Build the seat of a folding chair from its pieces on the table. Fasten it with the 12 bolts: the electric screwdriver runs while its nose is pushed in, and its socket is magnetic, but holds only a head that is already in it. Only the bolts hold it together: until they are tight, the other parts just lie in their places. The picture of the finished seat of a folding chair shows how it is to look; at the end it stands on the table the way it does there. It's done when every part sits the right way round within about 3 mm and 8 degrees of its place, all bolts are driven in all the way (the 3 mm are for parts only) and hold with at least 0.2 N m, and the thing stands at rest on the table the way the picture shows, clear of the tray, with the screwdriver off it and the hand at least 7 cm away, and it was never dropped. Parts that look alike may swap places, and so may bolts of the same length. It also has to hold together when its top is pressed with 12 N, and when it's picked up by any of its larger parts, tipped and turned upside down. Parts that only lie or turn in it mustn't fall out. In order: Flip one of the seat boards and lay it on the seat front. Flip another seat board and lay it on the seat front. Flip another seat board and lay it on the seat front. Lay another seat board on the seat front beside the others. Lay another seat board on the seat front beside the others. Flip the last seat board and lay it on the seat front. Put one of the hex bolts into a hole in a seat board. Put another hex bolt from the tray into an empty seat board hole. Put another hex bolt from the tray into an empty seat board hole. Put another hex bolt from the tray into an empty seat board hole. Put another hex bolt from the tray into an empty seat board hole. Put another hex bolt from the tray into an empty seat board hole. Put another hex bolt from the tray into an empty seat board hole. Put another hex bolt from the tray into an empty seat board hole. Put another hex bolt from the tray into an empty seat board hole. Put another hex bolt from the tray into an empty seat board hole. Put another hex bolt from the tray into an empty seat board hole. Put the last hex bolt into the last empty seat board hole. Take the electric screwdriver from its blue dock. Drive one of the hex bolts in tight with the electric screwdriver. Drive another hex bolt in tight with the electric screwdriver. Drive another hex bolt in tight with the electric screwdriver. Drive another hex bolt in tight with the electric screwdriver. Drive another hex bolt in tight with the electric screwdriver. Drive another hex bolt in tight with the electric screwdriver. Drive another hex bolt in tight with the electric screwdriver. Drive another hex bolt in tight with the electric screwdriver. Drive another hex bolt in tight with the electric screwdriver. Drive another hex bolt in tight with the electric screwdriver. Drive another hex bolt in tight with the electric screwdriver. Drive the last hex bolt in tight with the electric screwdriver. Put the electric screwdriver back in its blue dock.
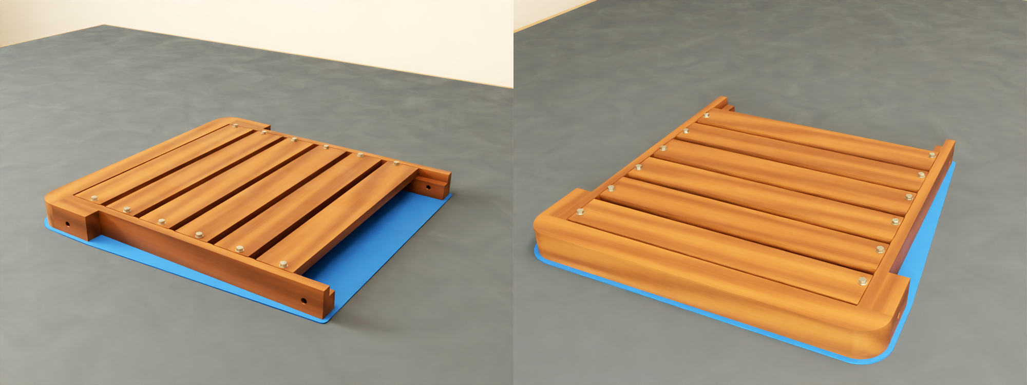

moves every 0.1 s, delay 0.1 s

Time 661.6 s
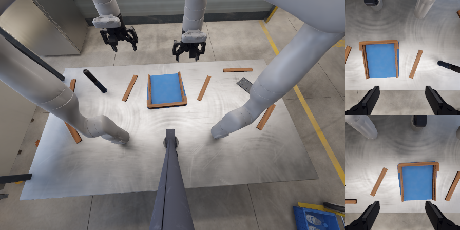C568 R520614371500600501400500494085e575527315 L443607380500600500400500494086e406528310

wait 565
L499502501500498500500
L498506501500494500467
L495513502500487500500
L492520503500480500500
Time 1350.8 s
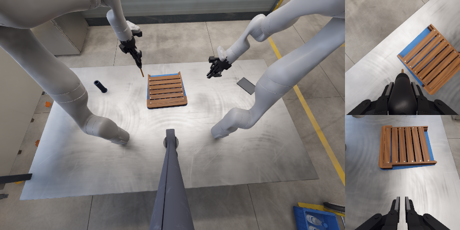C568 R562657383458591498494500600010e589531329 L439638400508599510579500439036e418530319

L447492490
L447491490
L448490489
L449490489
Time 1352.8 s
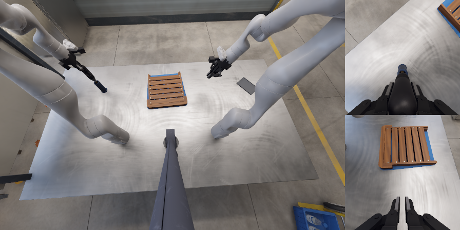C568 R562657383458591498494500600010e589531329 L361653384508599510580499439036e397534324

L501509500
L500509500
L501507499
L500503500
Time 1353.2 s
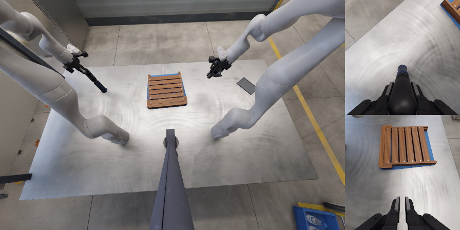C568 R562657383458591498494500600010e589531329 L362658384508599510580499439036e396534326

hold
hold
hold
L500499500501500500500
hold
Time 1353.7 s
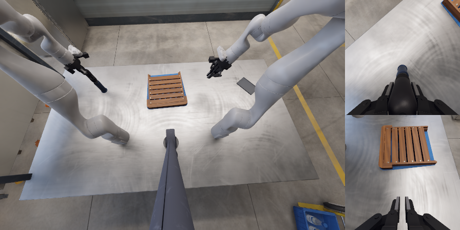C568 R562657383458591498494500600010e589531329 L362659384508599510580499439036e396534326

hold
hold
hold
L500500501500500500522
hold
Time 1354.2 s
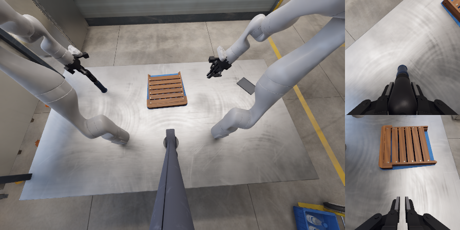C568 R562657383458591498494500600010e589531329 L362659384508599510580500439036e396534326

L501500500
hold
hold
hold
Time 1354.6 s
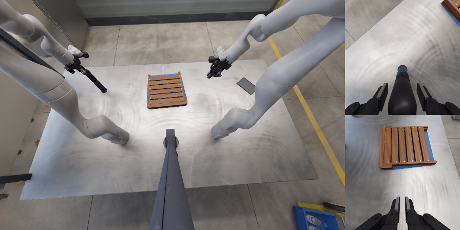C568 R562657383458591498494500600010e589531329 L362659384508599510580500439058e396534326

L500499499
L499493499
L499485499
L499474500
L500466500
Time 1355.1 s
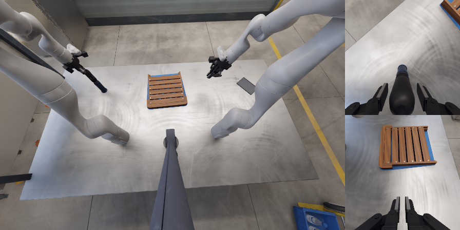C568 R562657383458591498494500600010e589531329 L362656384508599510580500440058e397533324

L500462499
L501465499
L500474500
L500485500
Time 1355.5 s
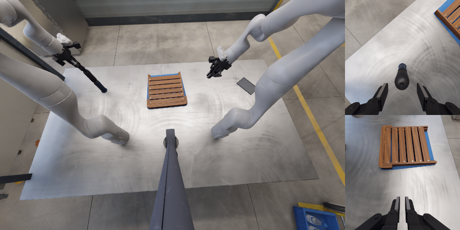C568 R562657383458591498494500600010e589531329 L362639383508599511580500439058e401531316

L499495499
hold
L500500500
hold
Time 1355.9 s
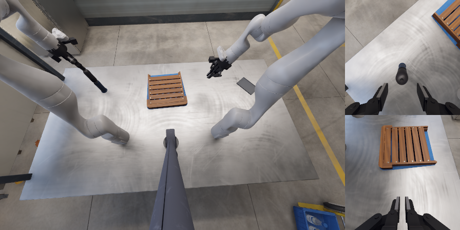C568 R562657383458591498494500600010e589531329 L362637383508599510580500439058e401530316

hold
hold
hold
hold
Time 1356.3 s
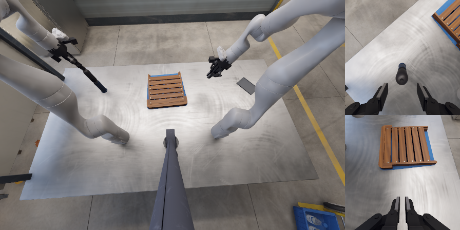C568 R562657383458591498494500600010e589531329 L362636383508599510580500439058e401530316

hold
hold
hold
hold
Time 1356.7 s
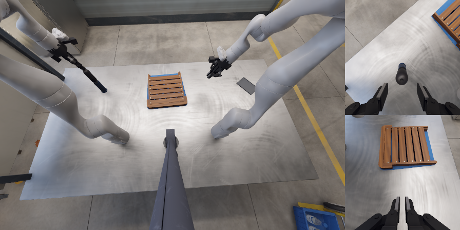C568 R562657383458591498494500600010e589531329 L362636383508599510580500439058e401530316

done
